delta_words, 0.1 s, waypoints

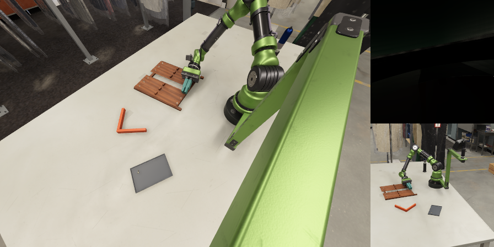R -3 495 467, -36 34 -87, 92 -1 -39, 6. Camera 528, 0 88 48, 100 0 0

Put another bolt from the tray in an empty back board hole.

R up 1 tipaway 1 open 14
